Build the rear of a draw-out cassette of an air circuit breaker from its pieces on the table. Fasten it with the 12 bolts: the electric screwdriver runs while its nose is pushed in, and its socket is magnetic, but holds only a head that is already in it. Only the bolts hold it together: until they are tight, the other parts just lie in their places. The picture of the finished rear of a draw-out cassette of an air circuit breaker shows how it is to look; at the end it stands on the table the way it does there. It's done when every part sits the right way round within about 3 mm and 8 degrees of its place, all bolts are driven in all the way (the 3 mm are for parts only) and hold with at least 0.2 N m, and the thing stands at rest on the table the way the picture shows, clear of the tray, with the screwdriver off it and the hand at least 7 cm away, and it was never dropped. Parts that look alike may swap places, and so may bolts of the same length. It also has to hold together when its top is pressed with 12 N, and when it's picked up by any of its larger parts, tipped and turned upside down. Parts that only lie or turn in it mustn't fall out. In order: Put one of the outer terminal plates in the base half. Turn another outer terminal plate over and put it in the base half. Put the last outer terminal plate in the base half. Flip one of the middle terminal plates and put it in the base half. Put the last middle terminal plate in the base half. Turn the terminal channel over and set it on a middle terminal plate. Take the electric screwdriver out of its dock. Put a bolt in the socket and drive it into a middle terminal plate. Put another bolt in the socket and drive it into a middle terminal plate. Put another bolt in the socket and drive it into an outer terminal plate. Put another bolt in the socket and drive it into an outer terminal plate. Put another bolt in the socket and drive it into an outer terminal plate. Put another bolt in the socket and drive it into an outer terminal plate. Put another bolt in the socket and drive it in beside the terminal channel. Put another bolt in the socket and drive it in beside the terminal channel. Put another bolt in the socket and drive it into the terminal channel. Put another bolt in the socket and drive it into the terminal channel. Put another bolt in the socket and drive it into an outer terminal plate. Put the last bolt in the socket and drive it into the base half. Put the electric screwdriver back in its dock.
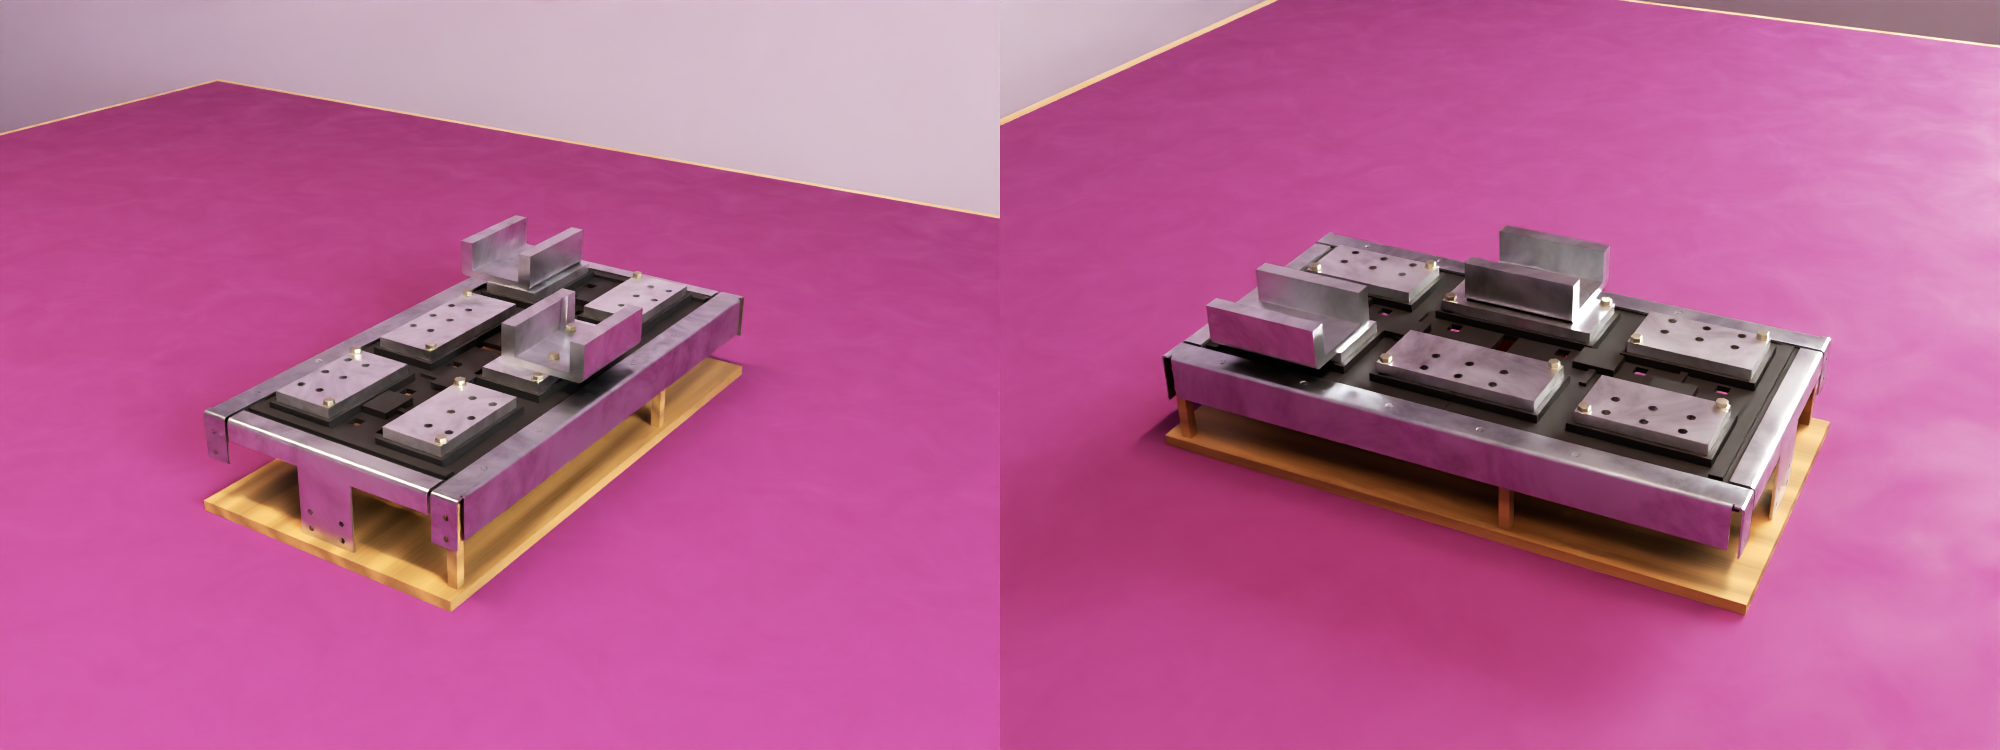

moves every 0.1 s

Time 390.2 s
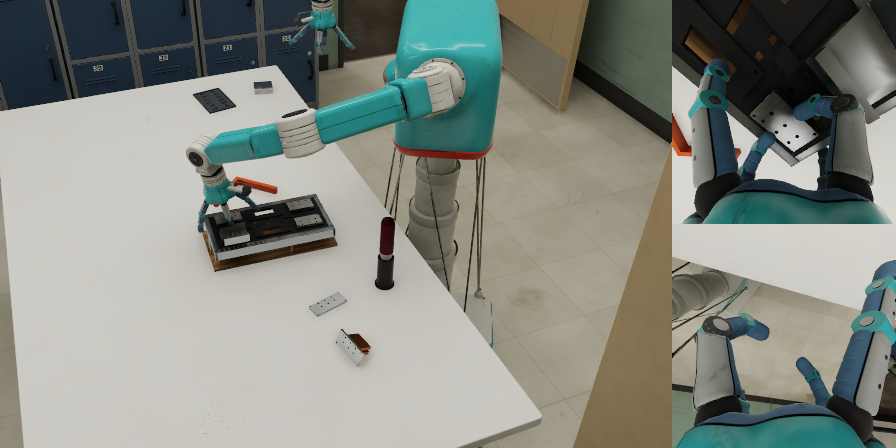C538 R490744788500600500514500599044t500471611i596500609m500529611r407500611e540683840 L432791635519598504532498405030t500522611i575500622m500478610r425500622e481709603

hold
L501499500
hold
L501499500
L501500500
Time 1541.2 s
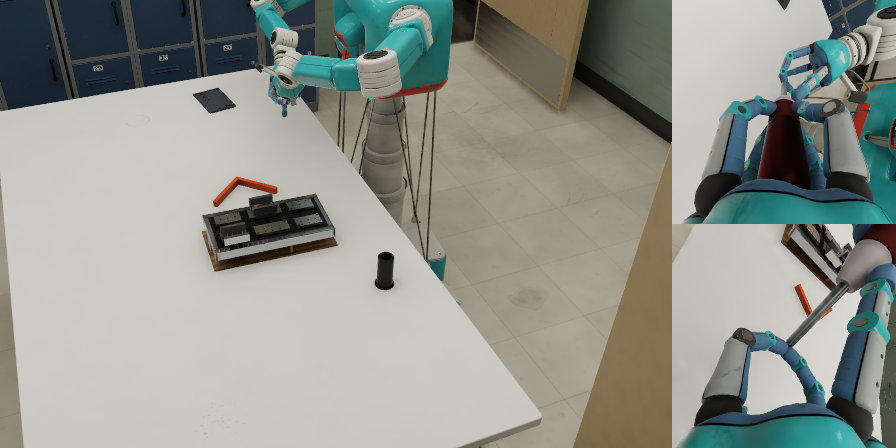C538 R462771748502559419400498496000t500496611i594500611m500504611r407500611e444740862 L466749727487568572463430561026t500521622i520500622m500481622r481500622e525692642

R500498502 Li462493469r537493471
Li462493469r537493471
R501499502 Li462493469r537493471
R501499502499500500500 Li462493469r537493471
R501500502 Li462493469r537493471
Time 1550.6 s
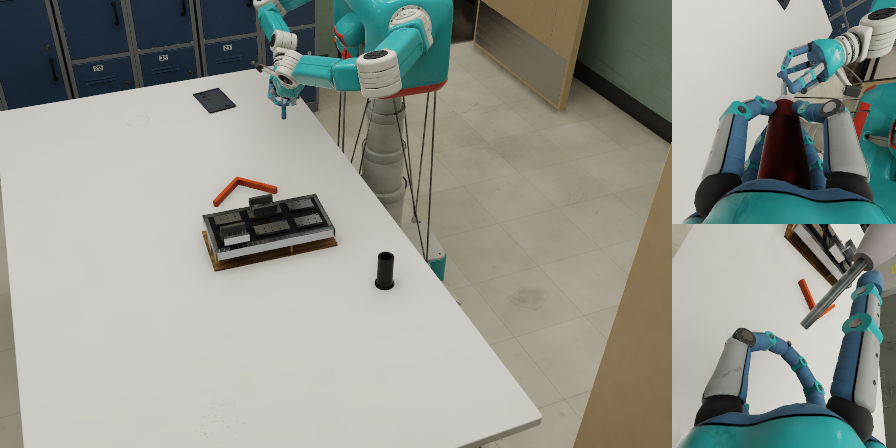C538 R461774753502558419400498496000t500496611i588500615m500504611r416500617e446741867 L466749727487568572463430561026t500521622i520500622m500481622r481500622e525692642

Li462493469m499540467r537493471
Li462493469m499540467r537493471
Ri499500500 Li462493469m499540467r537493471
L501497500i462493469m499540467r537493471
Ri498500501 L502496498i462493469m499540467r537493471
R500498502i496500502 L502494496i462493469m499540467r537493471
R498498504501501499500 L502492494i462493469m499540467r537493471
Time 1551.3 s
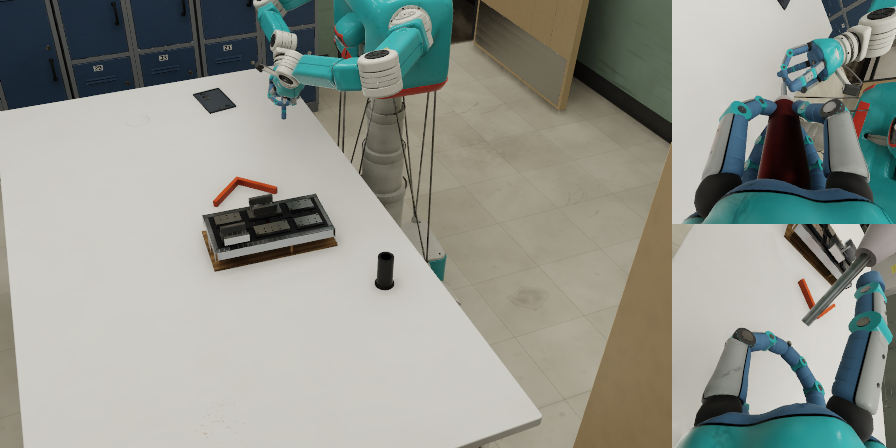C538 R461774753502558419400498496000t500496611i587500616m500504611r416500617e446741867 L466748726488568572463430561026t500521622i520500622m500481622r481500622e526692642

R495498507503502497500 L502491493i462493469m499540467r537493471
R490497511505503496500 L502490493i462493469m499540467r537493471
R487497515507505495500 L502491494i462493469m499540467r537493471
R484498518508506494500 L501493496i462493469m499540467r537493471
R483498520508506493500 L501496498i462493469m499540467r537493471
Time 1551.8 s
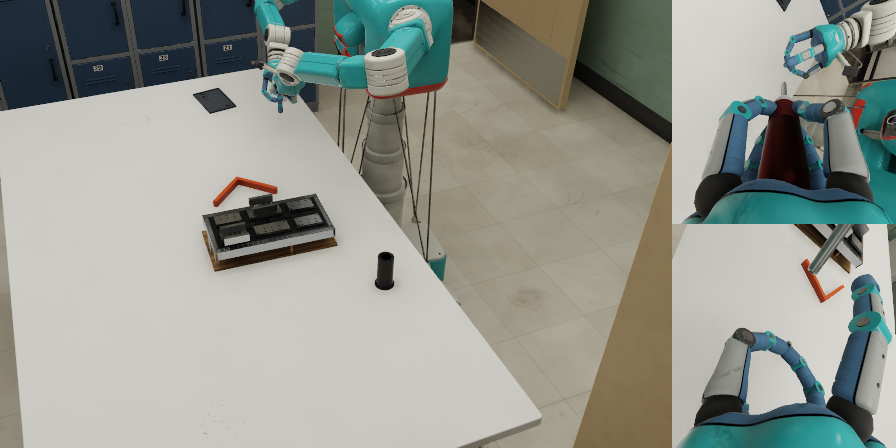C538 R455774760501566425400506504000t500496611i584500617m500504611r416500617e444734871 L467744723487568572463430561026t500521622i520500622m500481622r481500622e529691641

R482498520509507493500 L501497499i462493469m499540467r537493471
R482499520509507493500m500495497 Li462493469m499540467r537493471
R482500520509507494500 Li462493469m499540467r537493471
R482500521509508494500 Li462493469m499540467r537493471
R483500521509508494500 Li462493469m499540467r537493471
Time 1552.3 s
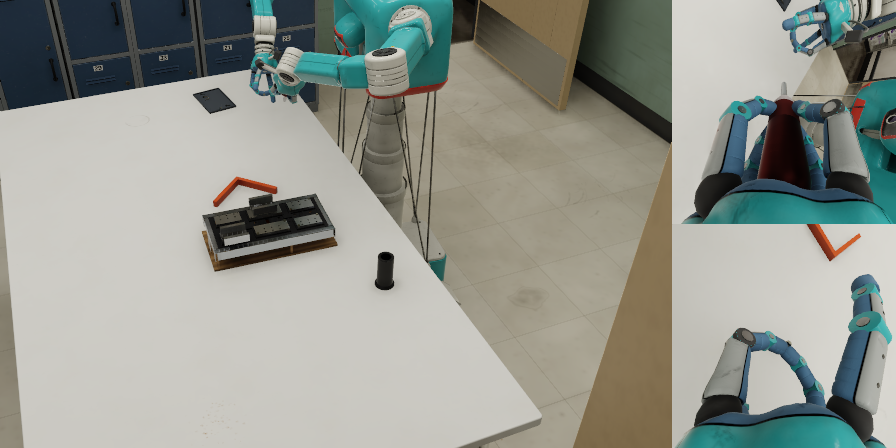C538 R445775771501577437403517519000t500496611i584500617m500504612r416500617e442725877 L467744722487568572463430561026t500521622i520500622m500481622r481500622e529690641

R483501520509508494500 Li462493469m499540467r537493471
R483501520509508495500e498485505 Li462493469m499540467r537493471
R483502520509508495500 Li462493469m499540467r537493471
R483503521509508495500 Li462493469m499540467r537493471
R482504521509509496500 Li462493469m499540467r537493471
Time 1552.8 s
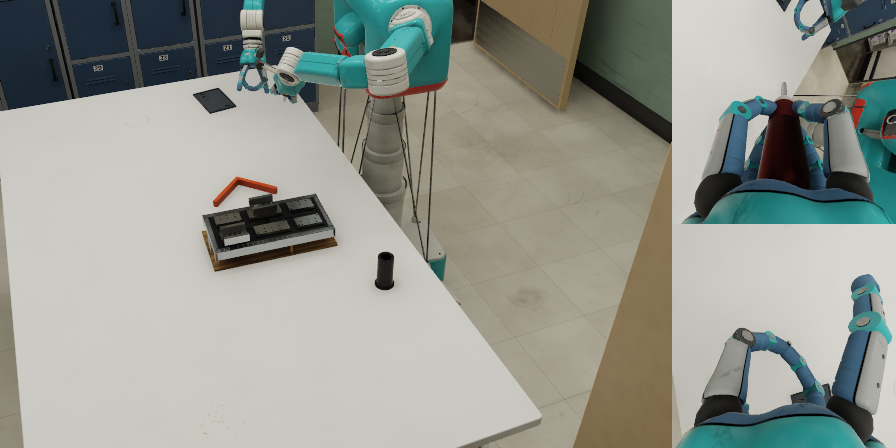C538 R435777783501587450410522537000t500496611i584500617m500504612r416500617e441719880 L467744722487568572463430561026t500521622i520500622m500481622r481500622e529690641

R482505521509509496500 Li462493469m499540467r537493471
R482505521509509496500 Li462493469m499540467r537493471
R482506522509509497500 Li462493469m499540467r537493471
R482508521509509497500 Li462493469m499540467r537493471
R482509520509509497500 Li462493469m499540467r537493471
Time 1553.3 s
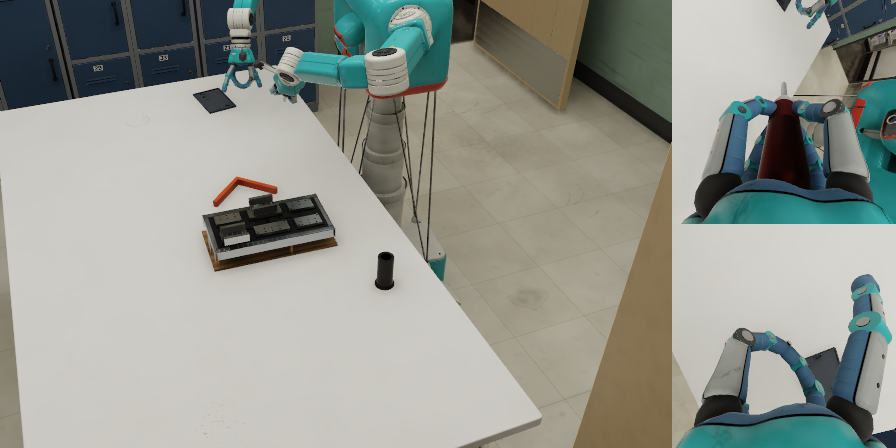C538 R425782795500594466420521556000t500496611i584500617m500504612r416500617e441716882 L467744722487568572463430561026t500521622i520500622m500481622r481500622e529690641

R482510520509509497500 Li462493469m499540467r537493471
R482511520508509498500 Li462493469m499540467r537493471
R482513520508510499500 Li462493469m499540467r537493471
R483514521509510499500 Li462493469m499540467r537493471
R484514519508509499500 Li462493469m499540467r537493471
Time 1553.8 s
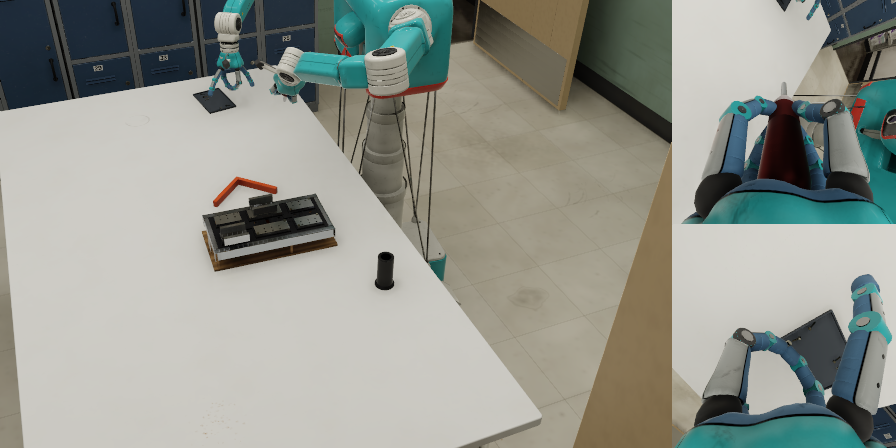C538 R415789806500598481432514572000t500496611i584500617m500504612r416500617e441716881 L467744722487568572463430561026t500521622i520500622m500481622r481500622e529690641

R486513515507508499500 Li462493469m499540467r537493471
R488511513506507499500 Li462493469m499540467r537493471
R491509511505505500500 Li462493469m499540467r537493471
R493508509504504500500 Li462493469m499540467r537493471
R494508509504504500500 Li462493469m499540467r537493471
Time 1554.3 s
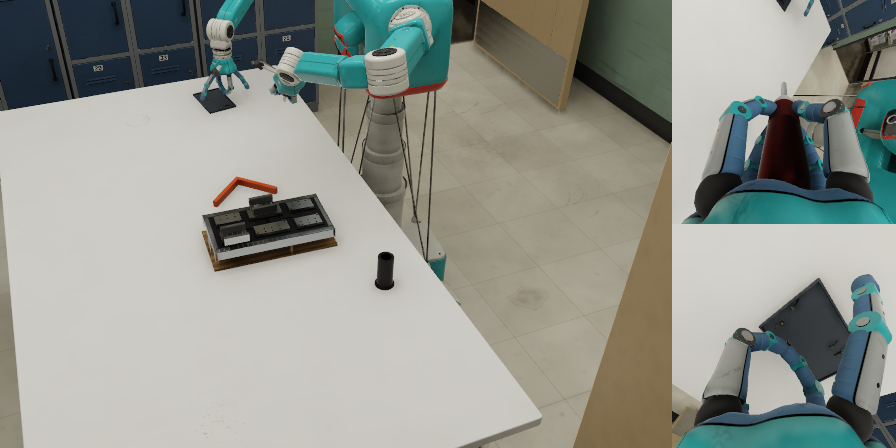C538 R408796813500600492441507581000t500496611i584500617m500504612r416500617e440719878 L467744722487568572463430561026t500521622i520500622m500481622r481500622e529690641

R494507509503504500500 Li462493469m499540467r537493471
R494507508503503500500 Li462493469m499540467r537493471
R494507507503503500500 Li462493469m499540467r537493471
R494507507503504500500 Li462493469m499540467r537493471
R494506507503504501500 Li462493469m499540467r537493471
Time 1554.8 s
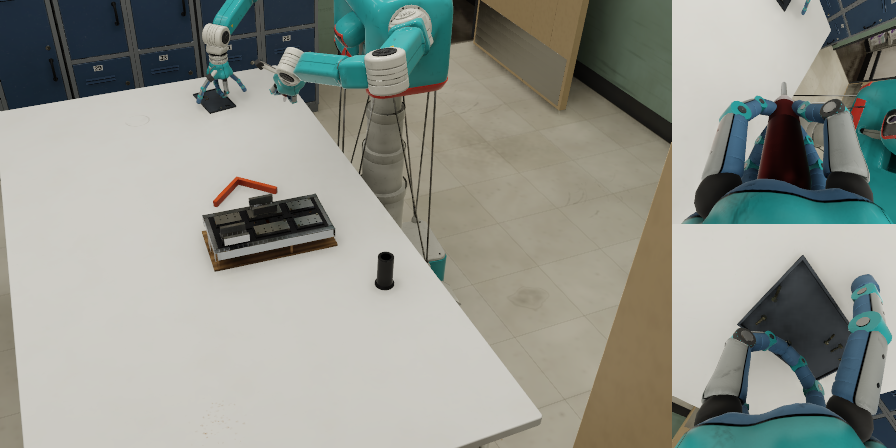C538 R404801818500600498447502585000t500496611i584500617m500504612r416500617e440721876 L467744722487568572463430561026t500521622i520500622m500481622r481500622e529690641

R496506506 Li462493469m499540467r537493471
R498506503501501500500 Li462493469m499540467r537493471
R499506501501501500500 Li462493469m499540467r537493471
R500505500 Li462493469m499540467r537493471
R500503501 Li462493469m499540467r537493471
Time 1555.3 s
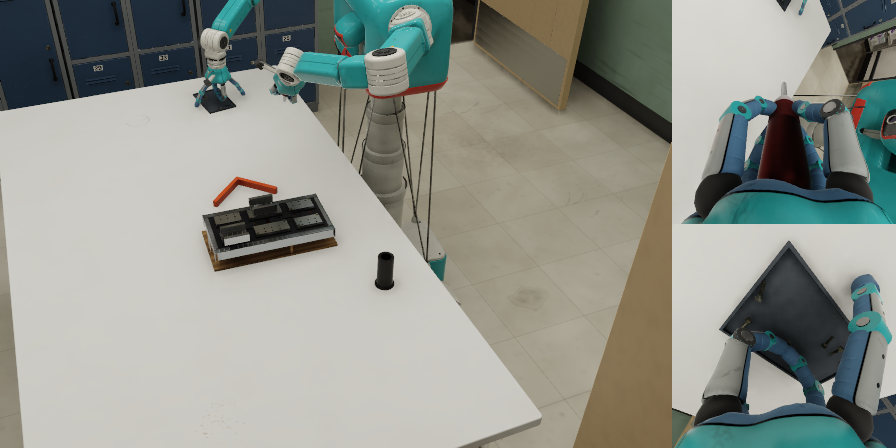C538 R403806819500600500449499586000t500496611i584500617m500504612r416500617e440723875 L466744722487568572463430561026t500521622i520500622m500481622r481500622e529690641

R501500500 Li462493469m499540467r537493471
R501499500 Li462493469m499540467r537493471
Li462493469m499540467r537492471
Li462493469m499540467r537492471
Li462493469m499540467r537492471
Li462493469m499540467r537492471
Li462493469m499540467r537492471
Ri499500501 Li462493469m499540467r537492471
Rt500502498m500497497r499500500 Li462493469m499540467r537492471
Rt500497499i503500498m500502498r494500496 Li462493469m499540467r537492471
Rt500493499i507500495m500508499r495500497 Li462493469m499540467r537492471
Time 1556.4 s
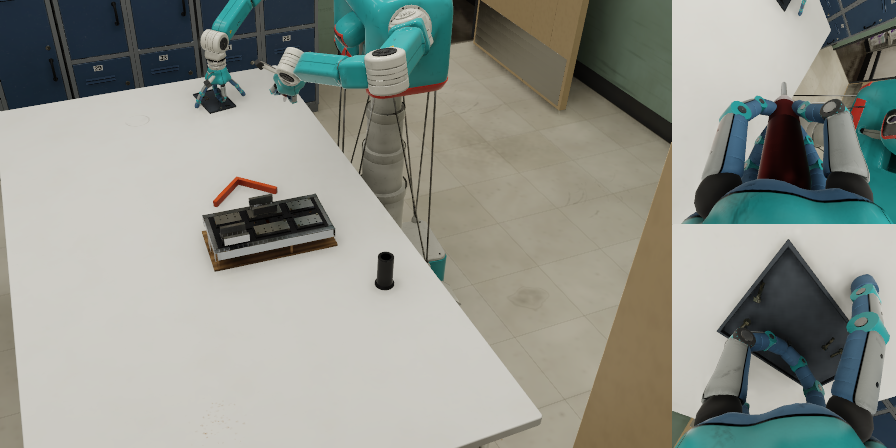C538 R403806819499600500449499586000t500495611i584500617m500504611r414500617e440723874 L467744722487568572463430561026t500521622i520500622m500481622r481500622e529690641

Rt500492500i508500495m500509500r490500492 Li462493469m499540467r537492471
Ri508500494m500508501 Li462493469m499540467r537492471
Ri506500495r494500495 Li462493469m499540467r537492471
Ri505500496 Li462493469m499540467r537492471
Li462493469m499540467r537492471
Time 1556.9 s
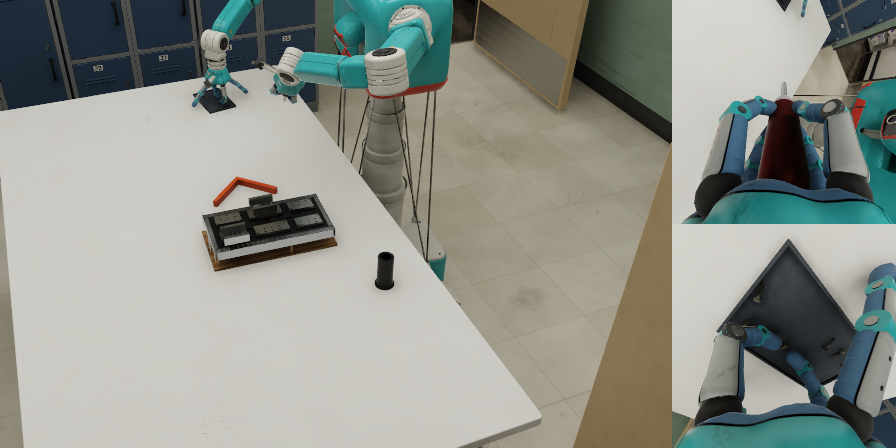C538 R403806819499600500449499586012t500487611i596500609m500513611r404500609e440723874 L467744722487568572463430561026t500521622i520500622m500481622r481500622e529690641

Li462493470m499540467r537492472
Li462493470m499540467r537492472
Li462493469m499540466r537492471
Li462493469m499540466r537492471
Li462493469m499540467r537492471
Li462493469m499540467r537492471
Li462493469m499540467r537492471
Li462493470m499540467r537492472
R501497500 Li462493470m499540467r537492472
R501496500 Li462493470m499540467r537492472
R501493500 Li462493469m499540466r537492471
R500489500 Li462493469m499540466r537492471
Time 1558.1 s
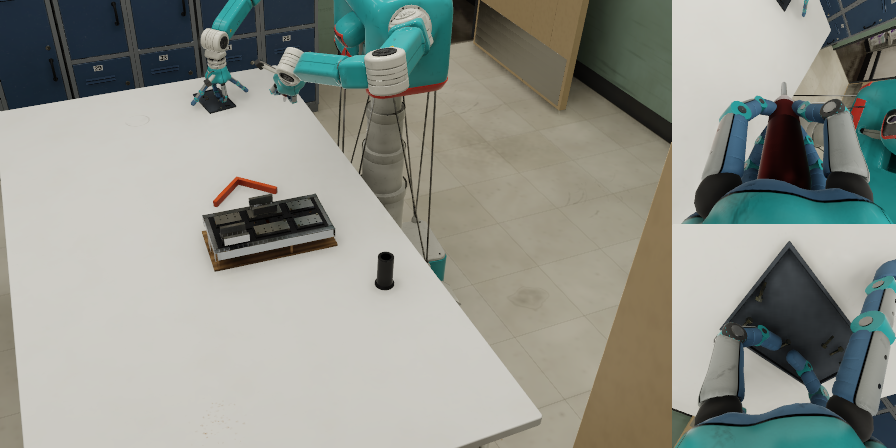C538 R403805819499600500449500586012t500487611i597500608m500513611r404500609e440723875 L467744722487568572463430561026t500521622i520500622m500481622r481500622e529690641

R500485501 Li462493469m499540467r537492471
R501481501 Li462493469m499540467r537492471
R501479500 Li462493469m499540467r537492471
R501479501 Li462493470m499540467r537492472
R501483501 Li462493470m499540467r537492472
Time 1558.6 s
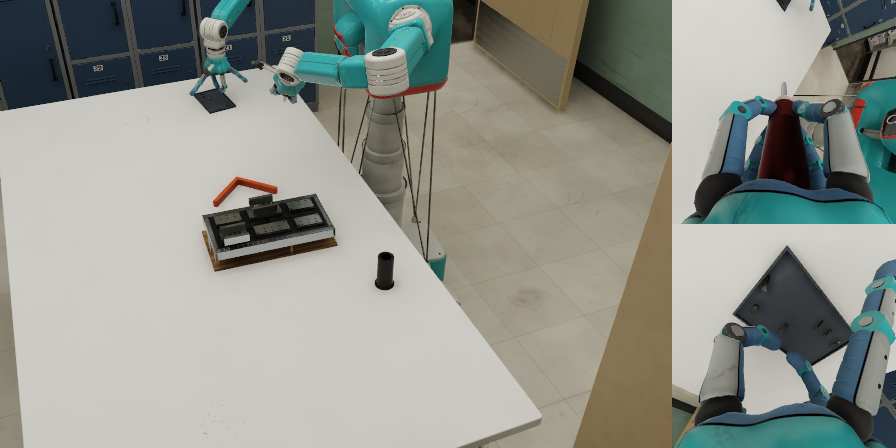C538 R403795820499600500449499586013t500487611i597500608m500513611r404500609e440718877 L467744722487568572463430561026t500521622i520500622m500481622r481500622e529690641

R501487500 Li462493470m499540467r537492472
R501492500 Li462493469m499540466r537492471
R501496500 Li462493469m499540466r537492471
Li462493469m499540467r537492471
Li462493469m499540467r537492471
Li462493469m499540467r537492471
Li462493470m499540467r537492472
Li462493470m499540467r537492472
Li462493470m499540467r537492472
Li462493469m499540466r538492471
Li462493469m499540466r538492471
Li462493469m499540467r537492471
Li462493469m499540467r537492471
Li462493469m499540467r537492471
Li462493470m499540467r537492472
Li462493470m499540467r537492472
Li462493470m499540467r537492472
Li462493469m499540466r538492471
Li462493469m499540466r538492471
Li462493469m499540467r537492471
Li462493469m499540467r537492471
Li462493469m499540467r537492471
Li462493470m499540467r537492472
Li462493470m499540467r537492472
Li462493470m499540467r538492472
Li462493469m499540466r538492471
Li462493469m499540466r538492471
Li462493470m499540467r538492471
Li462493470m499540467r538492471
Li462493470m499540467r538492471
Li462493470m499540467r538492471
Li462493470m499540467r538492471
Li462493470m499540467r538492471
Li462493470m499540467r538492471
Li462493470m499540467r538492471
Li462493470m499540467r538492471
Li462493470m499540467r538492471
Li462493470m499540467r538492471
Li462493470m499540467r538492471
Li462493470m499540467r538492471
Li462493470m499540467r538492471
Li462493470m499540467r538492471
Li462493470m499540467r538492471
Li462493470m499540467r538492471
Li462493470m499540467r538492471
Li462493470m499540467r538492471
Li462493470m499540467r538492471
Li462493470m499540467r538492471
Li462493470m499540467r538492471
Li462493470m499540467r538492471
Li462493470m499540467r538492471
Li462493470m499540467r538492471
Li462493470m499540467r538492471
Li462493470m499540467r538492471
Li462493470m499540467r538492471
Li462493470m499540467r538492471
Li462493470m499540467r538492471
Li462493470m499540467r538492471
Li462493470m499540467r538492471
R501499500 Li462493470m499540467r538492471
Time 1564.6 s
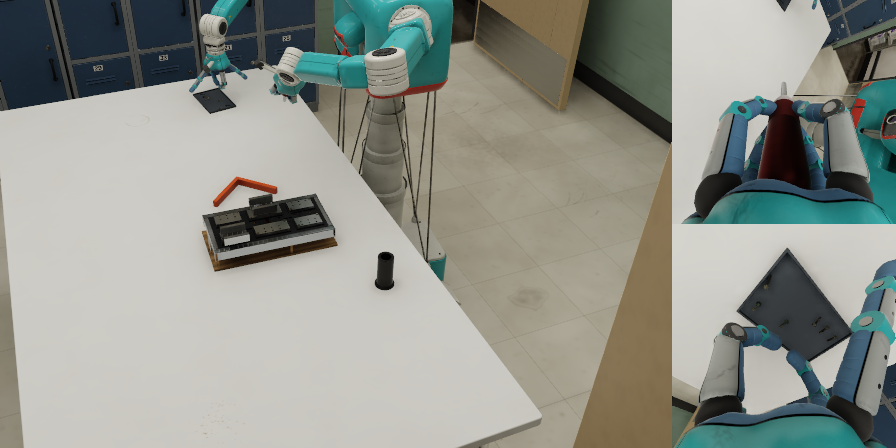C538 R403793819499600500449500586013t500487611i597500608m500513611r404500609e440716878 L467744722487568572463430561026t500521622i520500622m500481622r481500622e529690641

R501501500 Li462493470m499540467r538492471
R501505501 Li462493470m499540467r538492471
R502510501 Li462493470m499540467r538492471
R502513502500501500500 Li462493470m499540467r538492471
R502515502 Li462493470m499540467r538492471
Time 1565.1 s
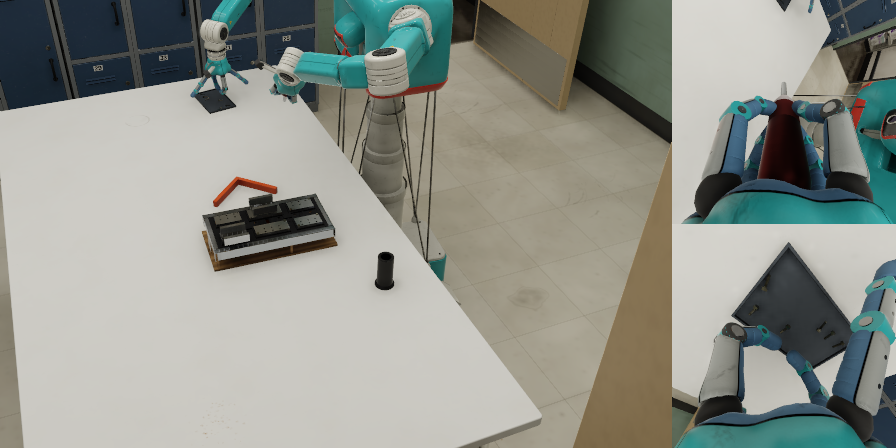C538 R403799820499600500450500587013t500487611i597500608m500513611r404500609e440719877 L467744722487568572463430561026t500521622i520500622m500481622r481500622e529690641

R502515501 Li462493470m499540467r538492471
R502514501 Li462493470m499540467r538492471
R501511501 Li462493470m499540467r538492471
R501507501 Li462493470m499540467r538492471
R501504500 Li462493470m499540467r538492471
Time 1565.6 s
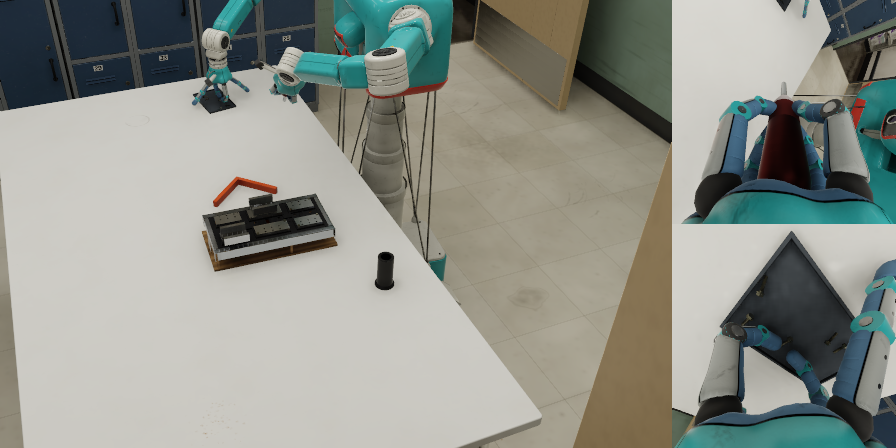C538 R404806820500600500450500587013t500487611i597500608m500513611r404500609e441723876 L467744722487568572463430561026t500521622i520500622m500481622r481500622e529690641

R501502500 Li462493470m499540467r538492471
Li462493470m499540467r538492471
Li462493470m499540467r538492471
Li462493470m499540467r538492471
Li462493470m499540467r538492471
Li462493470m499540467r538492471
Li462493470m499540467r538492471
Li462493470m499540467r538492471
Li462493470m499540467r538492471
R501499500 Li462493470m499540467r538492471
R501500500 Li462493470m499540467r538492471
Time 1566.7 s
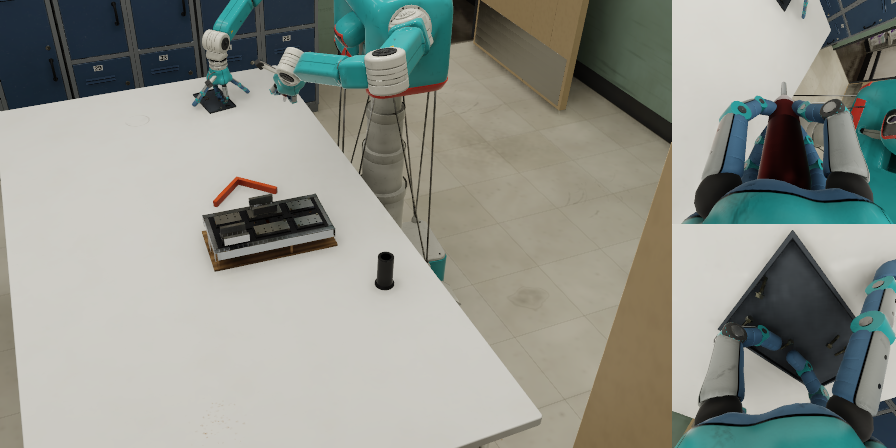C538 R404807820499600500450500587012t500487611i597500608m500513611r404500609e441723875 L467744722487568572463430561026t500521622i520500622m500481622r481500622e529690641

R501501500 Li462493470m499540467r538492471
R501502500 Li462493470m499540467r538492471
Rt500499501 Li462493470m499540467r538492471
Rm500500501 Li462493470m499540467r538492471
Li462493470m499540467r538492471
Rt500498502m500501502 Li462493470m499540467r538492471
Li462493470m499540467r538492471
Li462493470m499540467r538492471
Rm500501502 Li462493470m499540467r538492471
Rt500497503 Li462493470m499540467r538492471
Rm500502503 Li462493470m499540467r538492471
Li462493470m499540467r538492471
Li462493470m499540467r538492471
Rt500497503 Li462493470m499540467r538492470
Li462493470m499540467r538492470
Rm500503503 Li462493470m499540467r538492471
Li462493470m499540467r538492471
Li462493470m499540467r538492470
Rt500496503 Li462493470m499540467r538492470
Rm500504503 Li462493470m499540467r538492470
Li462493470m499540467r538492470
Li462493470m499540467r538492470
Li462493470m499540467r538492470
Li462493470m499540467r538492470
Rt500496504m500505503 Li462493470m499540467r538492470
Li462493470m499540467r538492470
R501502501 Li462493470m499540467r538492470
Li462493470m499540467r538492470
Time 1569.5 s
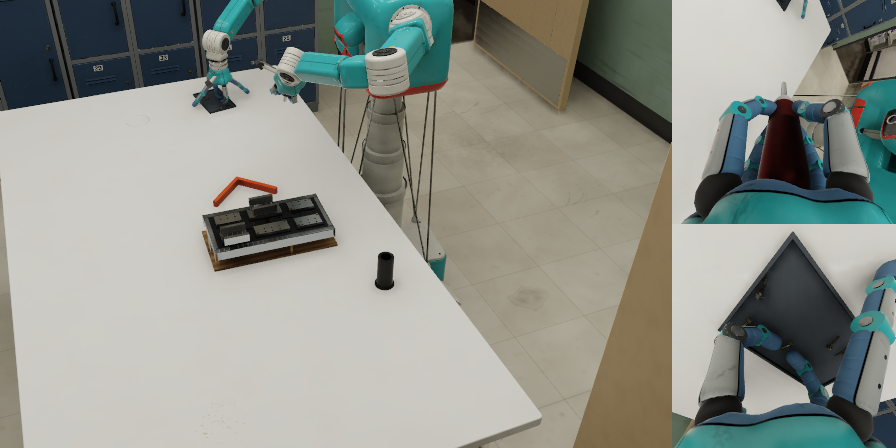C538 R404807820499600500450500587013t500487611i597500608m500513611r404500609e441724875 L467744722487568572463430561026t500521622i520500622m500481622r481500622e529690641

Li462493470m499540467r538492470
Li462493470m499540467r538492470
Li462493470m499540467r538492470
Rt500495503 Li462493470m499540467r538492470
Li462493470m499540467r538492470
Li462493470m499540467r538492470
Li462493470m499540467r538492470
Li462493470m499540467r538492470
Li462493470m499540467r538492470
Rt500503501m500497501 Li462493470m499540467r538492470
Rt500504500m500495500 Li462493470m499540467r538492470
R501501501t500505500 Li462493470m499540467r538492470
Rt500505500m500495500 Li462493470m499540467r538492470
Rt500504501m500496501 Li462493470m499540467r538492470
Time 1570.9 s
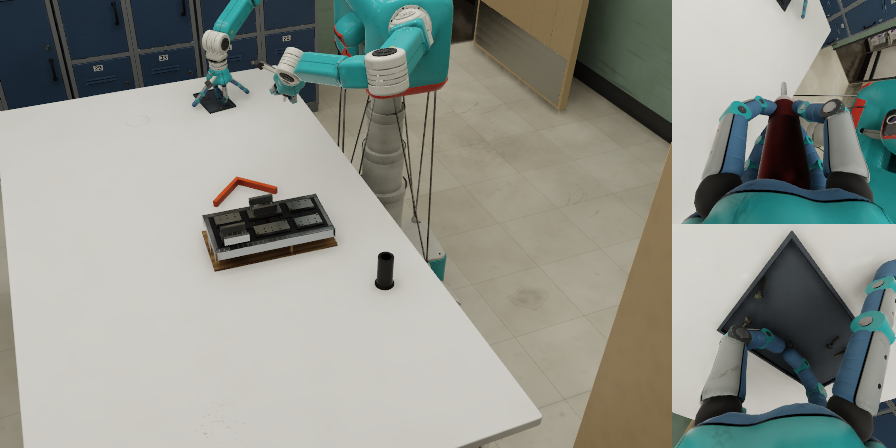C538 R404807820499600500450500587001t500493610i597500608m500507611r404500609e441724875 L467744722487568572463430561026t500521622i520500622m500481622r481500622e529690641

Rt500504501m500496501 Li462493470m499540467r538492470
Rt500501500m500499500 Li462493470m499540467r538492470
Rt500502497i499500501m500495496r502500501 Li462493470m499540467r538492470
Rt500504497i498500502m500494495r503500503 Li462493470m499540467r538492470
Ri497500502m500494497 Li462493470m499540467r538492470
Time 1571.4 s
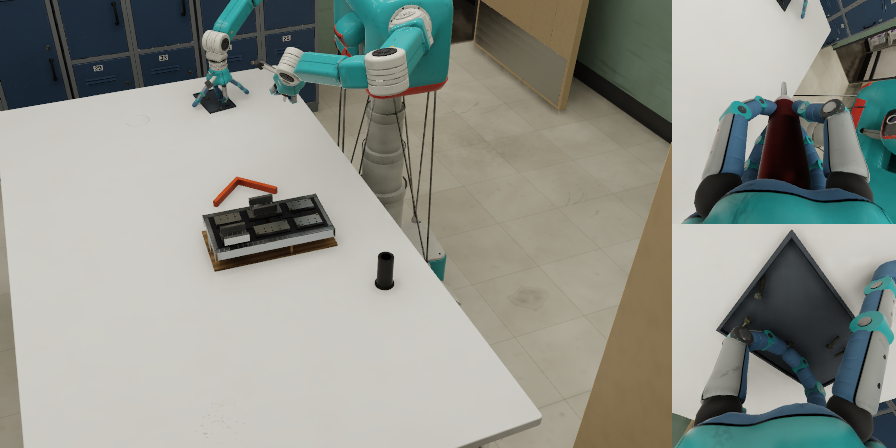C538 R404807820499600500450500587000t500494610i596500609m500506610r405500610e441724875 L467744722487568572463430561026t500521622i520500622m500481622r481500622e529690641

Rm500494497r503500502 Li462493470m499540467r538492470
Ri498500501m500493496r502500502 Li462493470m499540467r538492470
R501500500t500505497i496500503m500492495r502500501 Li462493470m499540467r538492470
R501498500i497500502m500491494r503500502 Li462493470m499540467r538492470
R501496500t500506496r503500502 Li462493470m499540467r538492470
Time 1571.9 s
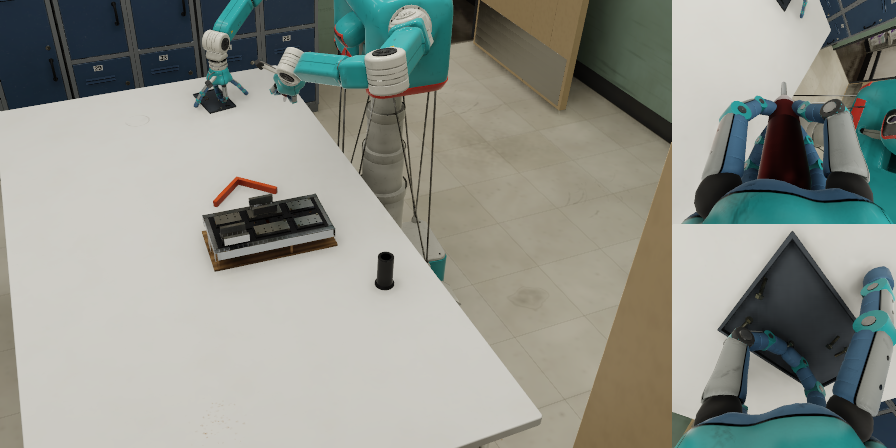C538 R404807820499600500450500587000t500495611i590500613m500506611r410500613e441724875 L467744722487568572463430561026t500521622i520500622m500481622r481500622e529690641

R501493501i498500502m500490492r503500502 Li462493470m499540467r538492470
R501491501t500507495m500489492 Li462493470m499540467r538492470
R500491500t500507494i498500502m500488491r502500502 Li462493470m499540467r538492470
R501494500t500508494i497500502m500487490r502500502 Li462493470m499540467r538492470
Rt500508493i497500502m500487489 Li462493470m499540467r538492470
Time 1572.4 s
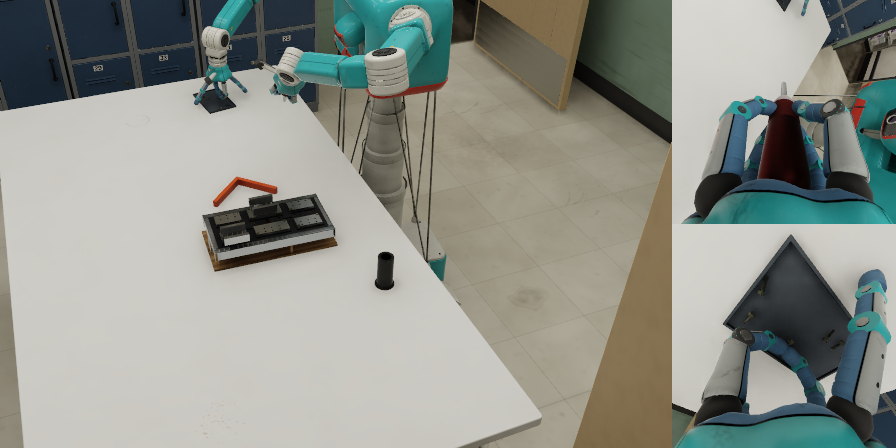C538 R404804820499600500450500587000t500495611i588500615m500505611r412500615e441722876 L467744722487568572463430561026t500521622i520500622m500481622r481500622e529690641

Rt500509492i497500502m500486488r501500500 Li462492470m499540467r538492470
Rm500485487 Li462492470m499540467r538492470
Rt500510491i498500501r501500500 Li462492470m499540467r538492470
Ri498500501m500484486r502500501 Li462492470m499540467r538492470
Rt500511491i498500501m500483485r503500502 Li462492470m499540467r538492470
Rt500511490m500483484 Li462492470m499540467r538492470
Ri498500501m500482483r502500502 Li462492470m499540467r538492470
Rt500512489m500481482r502500501 Li462492470m499540467r538492470
Ri498500501r502500501 Li462492470m499540467r538492470
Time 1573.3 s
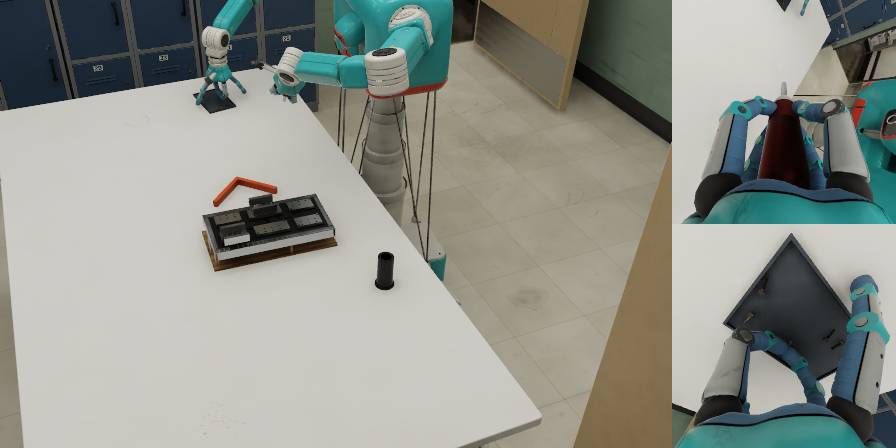C538 R404804820500600500450500587000t500495611i583500618m500505611r416500618e441722876 L467744722487568572463430561026t500521622i520500622m500481622r481500622e529690641

Rt500513488i498500501m500480481 Li462492470m499540467r538492470
Rm500480480r502500501 Li462492470m499540467r538492470
Rt500511490i499500501m500483484r501500501 Li462492470m499540467r538492470
Rt500508493m500486488r499500500 Li462492470m499540467r538492470
Rt500506495i502500499m500490492r498500499 Li462492470m499540467r538492470
Rt500503498i504500498m500494496r496500497 Li462492470m499540467r538492470
Ri506500496m500495496r495500496 Li462492470m499540467r538492470
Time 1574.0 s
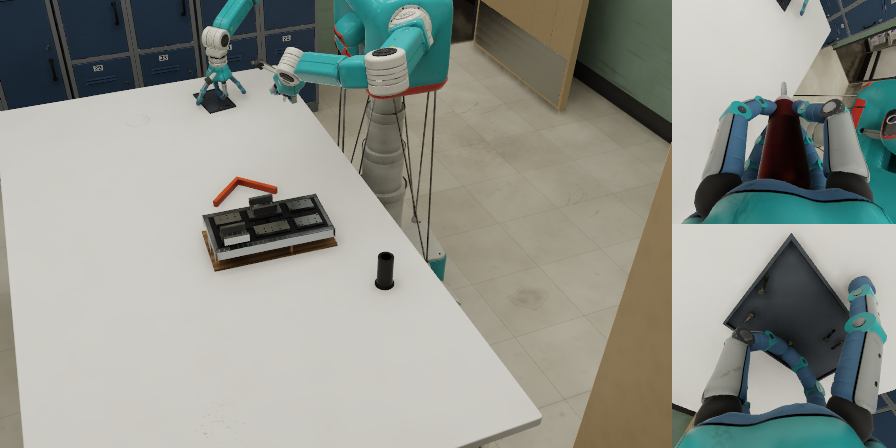C538 R404804820500600500450500587000t500495611i583500618m500505611r417500618e441722876 L467744722487568572463430561026t500521622i520500622m500481622r481500622e529690641

Ri506500496r494500496 Li462492470m499540467r538492470
Ri505500497r495500497 Li462492470m499540467r538492470
Rt500503497m500494495 Li462492470m499540467r538492470
Rt500504496m500493494 Li462492470m499540467r538492470
Rt500505496i501500499m500492494 Li462492470m499540467r538492470
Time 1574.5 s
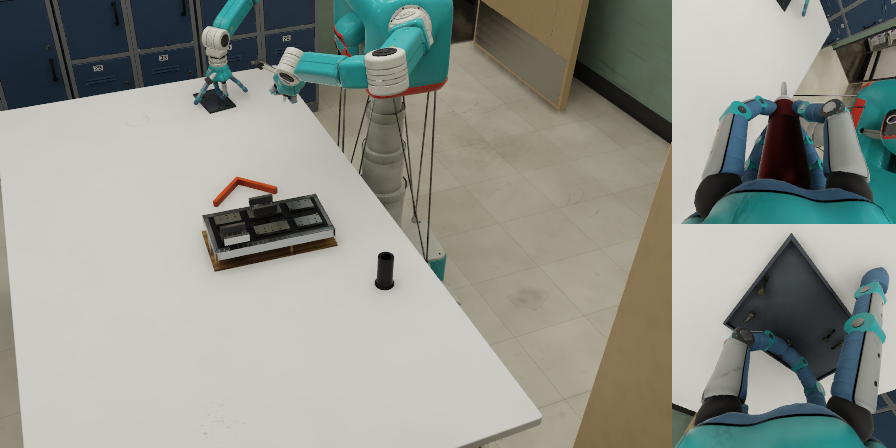C538 R404804820500600500450500587000t500495611i590500614m500505611r410500614e441722876 L467744722487568572463430561026t500521622i520500622m500481622r481500622e529690641

Ri502500499m500492493r501500501 Li462492470m499540467r538492470
Rt500506496m500491493 Li462492470m499540467r538492470
Rt500506495i500500499m500490492r502500501 Li462492470m499540467r538492470
Rt500507494m500489491r501500500 Li462492470m499540467r538492470
Rr501500500 Li462492470m499540467r538492470
Rt500508494m500488490r501500501 Li462492470m499540467r538492470
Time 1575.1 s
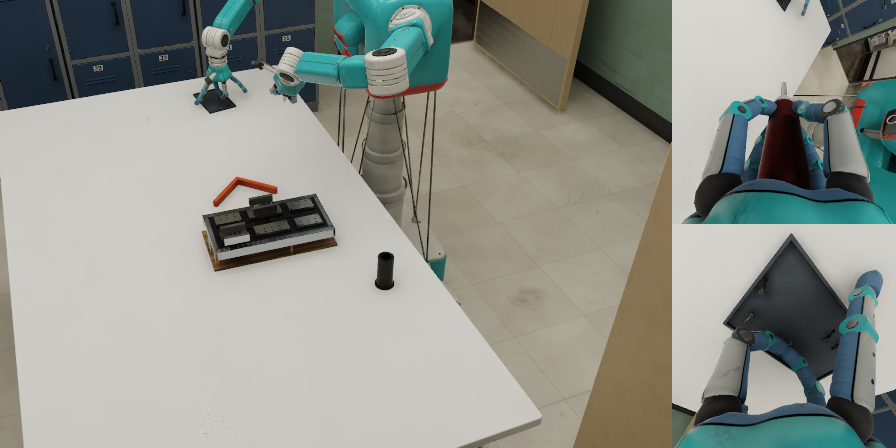C538 R404804820500600500450500587000t500495611i588500616m500505611r412500615e441722876 L467744722487568572463430561026t500521622i520500622m500481622r481500622e529690641

Rt500508493i503500498m500487489r502500501 Li462492470m499540467r538492470
Ri503500498m500486488r502500502 Li462492470m499540467r538492470
Rt500509492r502500501 Li462492470m499540467r538492470
Ri501500499m500485487r502500501 Li462492470m499540467r538492470
Rt500510491 Li462492470m499540467r538492470
Rr501500501 Li462492470m499540467r538492470
Ri498500501 Li462492470m499540467r538492470
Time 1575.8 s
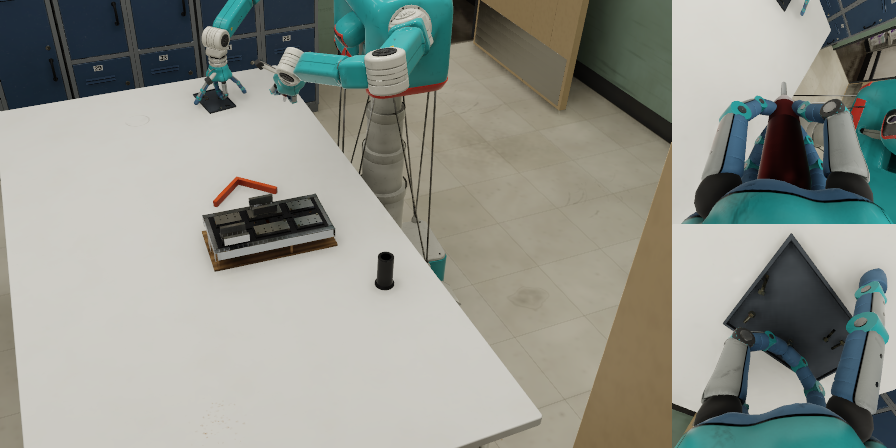C538 R404804820500600500450500587000t500495611i589500614m500505611r416500617e441722876 L467744722487568572463430561026t500521622i520500622m500481622r481500622e529690641

Ri497500502 Li462492470m499540467r538492470
Rt500508493i497500502m500487489 Li462492470m499540467r538492470
Rt500506495i497500502m500491492 Li462492470m499540467r538492470
Rt500503498i499500500m500495496r498500498 Li462492470m499540467r538492470
Ri502500499r496500497 Li462492470m499540467r538492470
Ri504500497r495500497 Li462492470m499540467r538492470
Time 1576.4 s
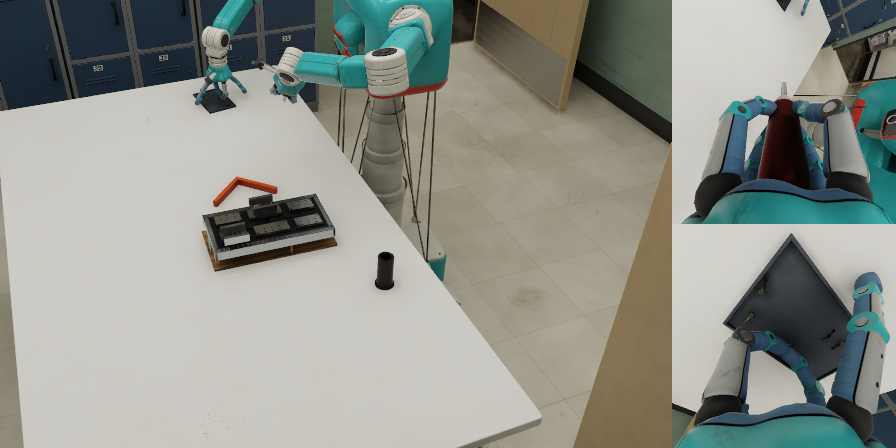C538 R404804820500600500450500587000t500495611i587500616m500505611r414500616e441722876 L467744722487568572463430561026t500521622i520500622m500481622r481500622e529690641

Rr496500497 Li462492470m499540467r538492470
Rt500503497 Li462492470m499540467r538492470
Rt500504497m500494495 Li462492470m499540467r538492470
Rt500504496m500493494 Li462492470m499540467r538492470
Rt500505496i500500501m500492494r500500501 Li462492470m499540467r538492470
Rt500506495i499500501m500491493r501500501 Li462492470m499540467r538492470
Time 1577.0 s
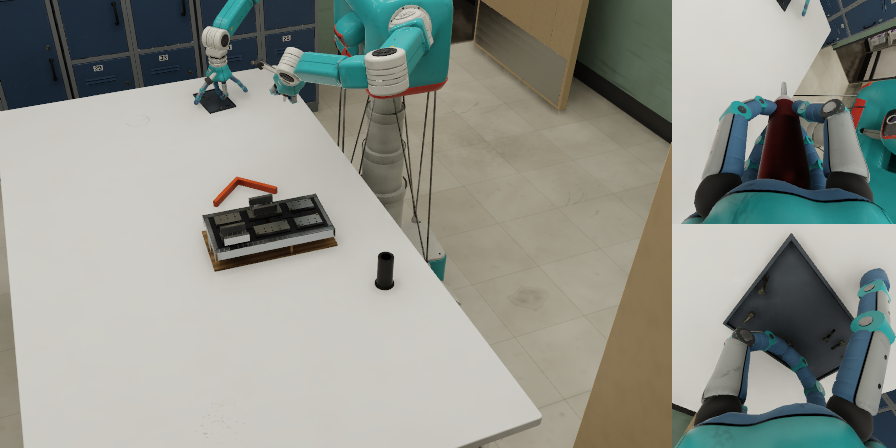C538 R404804820500600500450500587000t500495611i590500614m500505611r410500614e441722876 L467744722487568572463430561026t500521622i520500622m500481622r481500622e529690641

Li462492470m499540467r538492470
Rm500490492r499500499 Li462492470m499540467r538492470
Rt500507494i498500501m500489491 Li462492470m499540467r538492470
Rm500488490r496500497 Li462492470m499540467r538492470
Rt500508493i498500501 Li462492470m499540467r538492470
Rt500506495m500491493 Li462492470m499540467r538492470
Rt500503497i501500500m500495496r497500498 Li462492470m499540467r538492470
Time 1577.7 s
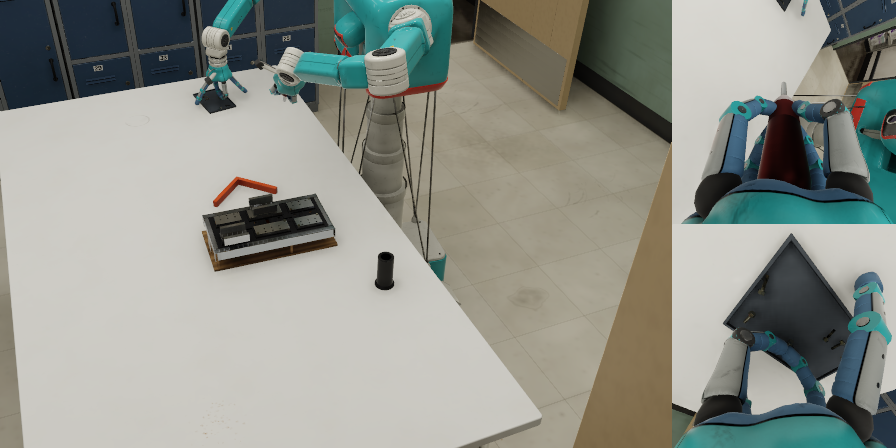C538 R404804820500600500450500587000t500495611i586500616m500505611r412500615e441722876 L467744722487568572463430561026t500521622i520500622m500481622r481500622e529690641

Rt500503498i503500498m500496497r496500497 Li462492470m499540467r538492470
Ri503500498 Li462492470m499540467r538492470
Rm500495496 Li462492470m499540467r538492470
Rt500504497m500494496 Li462492470m499540467r538492470
Rt500505496m500493495 Li462492470m499540467r538492470
Ri499500500m500492494 Li462492470m499540467r538492470
Rt500506495 Li462492470m499540467r538492470
Ri499500501m500491493 Li462492470m499540467r538492470
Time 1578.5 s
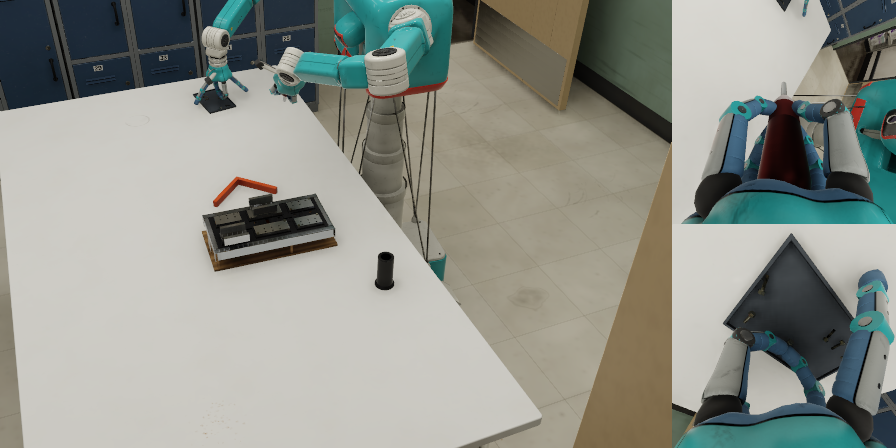C538 R404804820500600500450500587000t500495611i588500614m500504610r408500613e441722876 L467744722487568572463430561026t500521622i520500622m500481622r481500622e529690641

Ri499500501m500490492r501500500 Li462492470m499540467r538492470
Li462492470m499540467r538492470
R501497500r501500500 Li462492470m499540467r538492470
R501494500i498500501r505500503 Li462492470m499540467r538492470
R500491500i496500502r504500503 Li462492470m499540467r538492470
R500490500i495500503r504500503 Li462492470m499540467r538492470
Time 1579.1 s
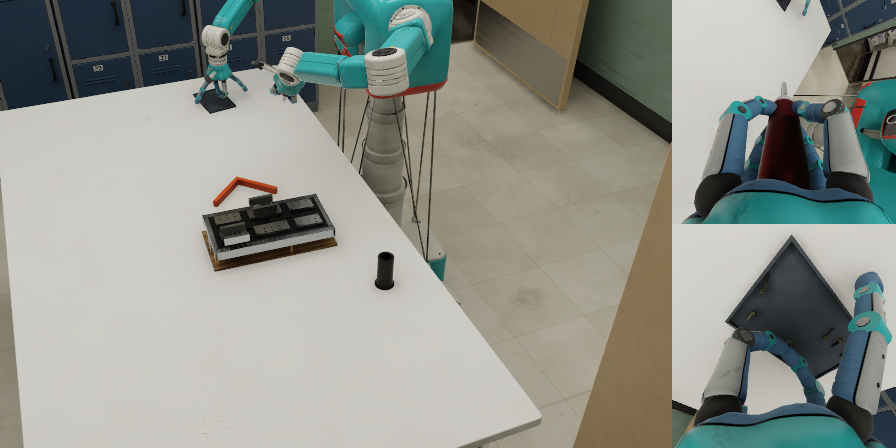C538 R404803820500600500450500587000t500495611i586500616m500504610r413500615e440721876 L467744722487568572463430561026t500521622i520500622m500481622r481500622e529690641

R501490500i495500503m500492493r505500503 Li462492470m499540467r538492470
Rt500505496i496500503m500493495r506500503 Li462492470m499540467r538492470
Rt500503498i496500503m500496498r506500503 Li462492470m499540467r538492470
Ri498500501 Li462492470m499540467r538492470
Rm500496497 Li462492470m499540467r538492470
